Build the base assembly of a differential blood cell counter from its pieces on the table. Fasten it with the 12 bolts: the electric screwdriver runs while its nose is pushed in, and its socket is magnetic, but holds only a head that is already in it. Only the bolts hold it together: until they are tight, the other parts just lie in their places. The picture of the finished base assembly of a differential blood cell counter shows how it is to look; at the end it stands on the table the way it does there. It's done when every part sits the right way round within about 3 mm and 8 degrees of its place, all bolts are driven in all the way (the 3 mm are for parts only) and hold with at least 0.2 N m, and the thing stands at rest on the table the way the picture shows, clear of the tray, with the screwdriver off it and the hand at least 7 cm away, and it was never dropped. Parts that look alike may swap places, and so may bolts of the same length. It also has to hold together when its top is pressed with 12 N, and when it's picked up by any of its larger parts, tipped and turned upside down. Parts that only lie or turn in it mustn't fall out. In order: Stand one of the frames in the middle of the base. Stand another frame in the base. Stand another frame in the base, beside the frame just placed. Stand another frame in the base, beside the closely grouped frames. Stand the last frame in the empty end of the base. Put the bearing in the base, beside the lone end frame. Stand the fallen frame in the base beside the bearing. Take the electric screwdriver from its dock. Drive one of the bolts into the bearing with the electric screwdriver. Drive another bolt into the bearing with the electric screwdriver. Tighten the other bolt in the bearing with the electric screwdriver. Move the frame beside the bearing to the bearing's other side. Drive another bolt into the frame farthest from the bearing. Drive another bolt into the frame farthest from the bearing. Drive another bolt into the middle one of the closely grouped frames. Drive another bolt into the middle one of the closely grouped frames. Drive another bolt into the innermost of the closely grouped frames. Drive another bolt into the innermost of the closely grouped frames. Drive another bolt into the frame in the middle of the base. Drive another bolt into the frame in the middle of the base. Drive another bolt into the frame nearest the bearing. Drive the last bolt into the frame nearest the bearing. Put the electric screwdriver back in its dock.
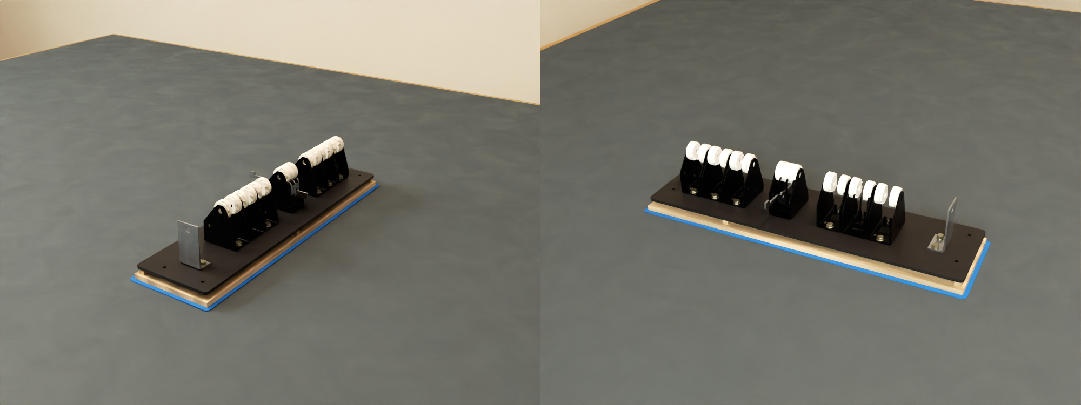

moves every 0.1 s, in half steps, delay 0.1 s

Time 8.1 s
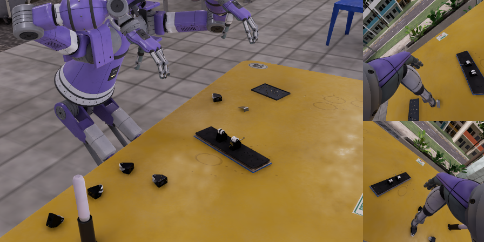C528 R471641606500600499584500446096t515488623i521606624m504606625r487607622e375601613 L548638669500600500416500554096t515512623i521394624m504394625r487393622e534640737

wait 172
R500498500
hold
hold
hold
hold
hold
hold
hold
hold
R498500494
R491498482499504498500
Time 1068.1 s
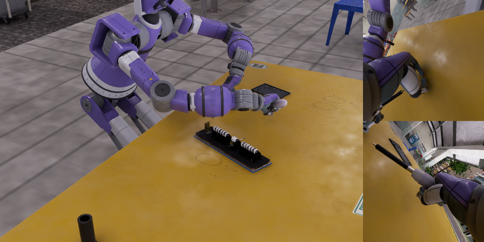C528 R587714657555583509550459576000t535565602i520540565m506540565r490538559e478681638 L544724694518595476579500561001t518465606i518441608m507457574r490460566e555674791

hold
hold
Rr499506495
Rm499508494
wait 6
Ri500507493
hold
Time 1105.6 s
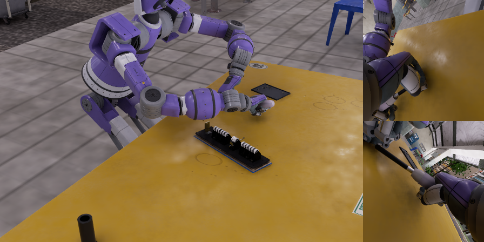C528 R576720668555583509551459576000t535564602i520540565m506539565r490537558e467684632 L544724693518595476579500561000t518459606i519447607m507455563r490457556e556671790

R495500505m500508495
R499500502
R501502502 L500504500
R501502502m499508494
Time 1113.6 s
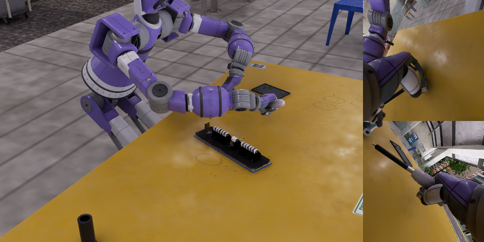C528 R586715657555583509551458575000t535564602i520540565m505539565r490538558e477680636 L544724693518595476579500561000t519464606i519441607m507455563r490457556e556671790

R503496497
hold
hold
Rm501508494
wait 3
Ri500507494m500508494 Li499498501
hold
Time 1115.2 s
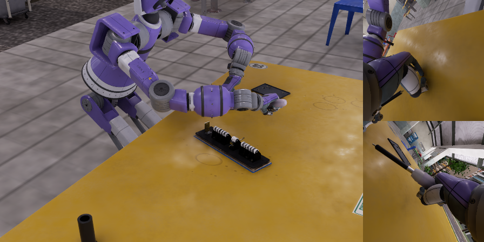C528 R586714657555583509551458575000t535565602i520540565m505539565r490538558e477680636 L544724693518595476579500561000t518464605i519442607m507455563r490457556e556671790

hold
Lt500501499
Rm500508494
hold
Lt500500501
hold
Li500499501
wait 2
Rm501508494
hold
Lt500499499
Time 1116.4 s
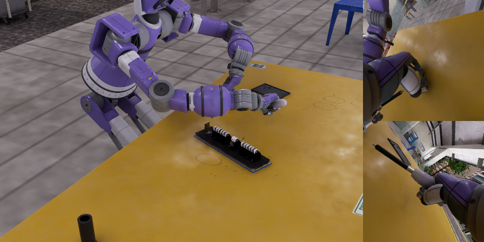C528 R586714657555583509551458575000t535565602i520540565m506539565r490538558e477680636 L544724693518595476579500561000t518463605i519442607m507455563r490457556e556671790

hold
Rm500508494
hold
hold
hold
Ri501506492 Li501499501
Rm499508494
hold
Li500499501
hold
Ri500506493 Lt500501501
hold
Li499499501
hold
hold
hold
Rr500507495
Rm501508494 Li500499501
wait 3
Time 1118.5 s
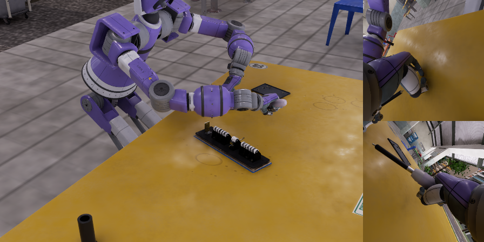C528 R586714657555583509551458575000t535564602i520540565m506539565r490538558e477680636 L544724693518595476579500561000t518464606i519441607m507455563r490457556e556671790

hold
Ri501506493
hold
hold
Rm499508494
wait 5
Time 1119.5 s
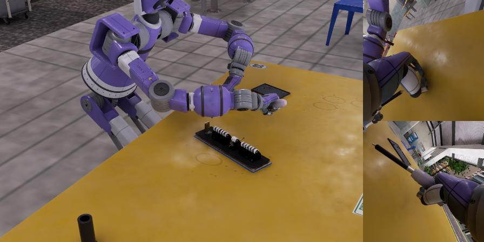C528 R586714657555583509551458575000t535564602i520540565m505539565r490538558e477680636 L544724693518595476579500561000t518464606i519441607m507455563r490457556e556671790

Rr499507495
hold
hold
Li500500502
Rm500508495
Li500500501
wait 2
Li500499501
R501494498m501508494 L501500502
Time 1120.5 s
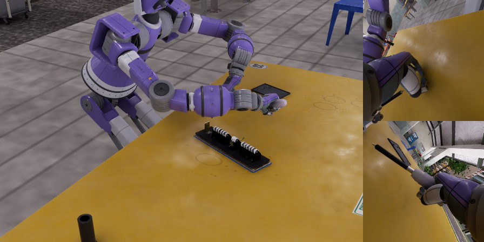C528 R586714657555583509551458575000t535564602i520540565m505539565r490538558e477680636 L544724693518595476579500561000t518464606i519442607m507455563r490457556e556671790

R506482492 L500486506
R507464479497498497500 L506476515504500499500
R495450460486498487500i500507494 L529476531512500497500m500501503r500501503
R481444439477498477500m500508494 L552486546517500495500t499501500i499500499m500501507r500502506
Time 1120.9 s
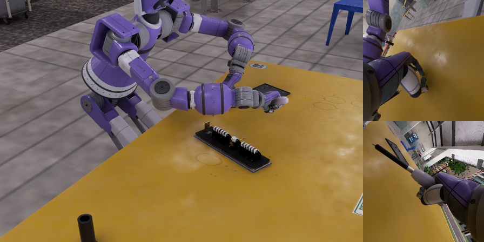C528 R587708652558581506549460577000t535565602i520540565m506539565r490538558e477677635 L546720697519596479579497561000t518464606i519441608m507456564r490458557e556669792

R473442426471496471500 L567492554521502494500m500502507r500503507
R470442423469494469500 L570494557522502498500m499500506r500501506e503474512
R469440419466494466500i501506493 L573494561521504502500t500501500m499500505r500500504
R469440419466494466500m499508494 L574494565518504505500m500500502
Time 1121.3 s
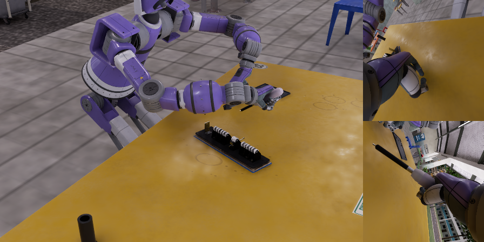C528 R582695636575566491538468587000t535565602i520540565m506539565r490538558e467676627 L560719709521598493580487558001t518465606i518441608m506457572r490460564e557664795

R469442419468494467500 L576494564515506508500m500500502
R470444423468496467500 L575494562511506511500r500500501
R469444419466496468500 L575494562508506514500
R472444421468496467500 L571494561504506515500m500499501e505492488
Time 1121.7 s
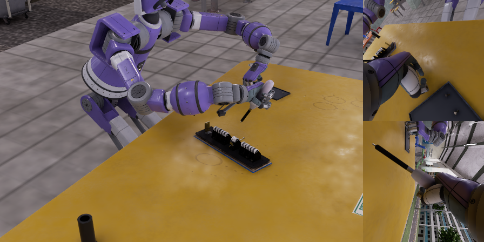C528 R576683619589542481528483594000t535565602i520540565m505539565r490538558e459676624 L576718722512599500584490554001t518465606i518441608m506457573r490460566e557663796

R471444419468496467500 L570496559502508516500
R472448423468496467500m500508494 L559498550500508515500
R474450422469496469500 L544504538499506513500
R477468434472496473500 L525508522
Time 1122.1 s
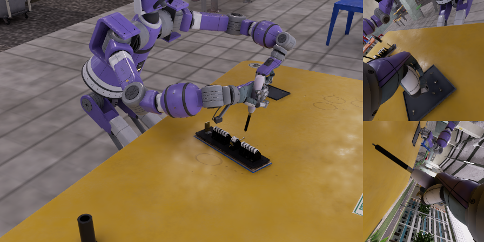C528 R570671603596516478523499597000t535565602i520540565m505539565r490538558e457675623 L588717733501600499587499549001t518465606i518441608m506456574r490460566e558663791

R486502456481498483500 L511508509501500502500
R494534479492498492500
R498544494498500499500
R500536500
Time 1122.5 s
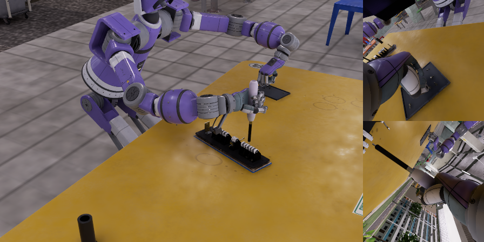C528 R569674597598505478521506598000t535565602i520540565m505539565r490538558e458677624 L589718734500600499587500549001t518465606i518441608m506456574r490460566e558663790

R500520500
R500506500
hold
hold
hold
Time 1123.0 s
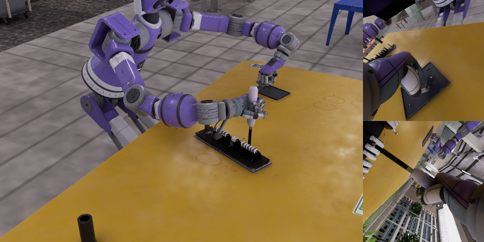C528 R568677597597505478522506597000t535565602i520540565m505539565r490538558e458678624 L589718734500600500587500549001t518465606i518441608m506456574r490460566e558663790

hold
hold
hold
Ri500506492m501508494
hold
hold
Ri501506493m500508494
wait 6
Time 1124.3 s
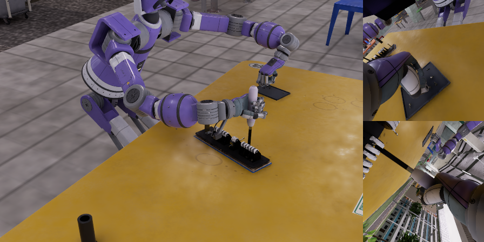C528 R568677597597505478522506597000t535564602i520540565m506539565r490538558e458678624 L589718734500600500587500549001t518465606i518441608m506456574r490460566e558663790

Rm499508494r499507495
hold
hold
hold
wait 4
